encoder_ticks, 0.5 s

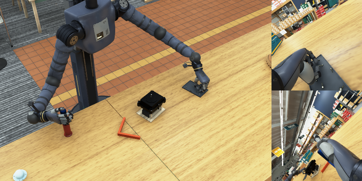R joints -12 21 59 83 125 -90 2, 331 -478 191, 32 93 17, 92 -34 18, 0, tips 64 95 80, 23 80 105, 5 84 111, -13 78 105, -32 69 91. L joints 49 30 -43 50 67 -43 -12, 711 274 10, 4 -19 -98, -97 24 -9, 2, tips 18 -35 106, 19 -59 108, 6 -43 74, -10 -40 66, -21 -39 60. Torso joints 680. Base. Camera 1391 -1172 1415, -48 56 -67, 76 64 -1
1906,2283,2719,2990,3473,1023,2067,0,64,95,80,23,80,105,5,84,111,-13,78,105,-32,69,91,2602,2386,1560,2616,2816,1559,1910,2,18,-35,106,19,-59,108,6,-43,74,-10,-40,66,-21,-39,60,680,0,0,2048

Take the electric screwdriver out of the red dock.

1886,2271,2735,3001,3482,1009,2066,0,64,95,80,23,80,105,5,84,111,-13,78,105,-32,69,91,2603,2386,1560,2616,2816,1559,1910,2,18,-34,106,19,-59,108,6,-43,74,-10,-41,66,-21,-39,60,680,0,0,2048
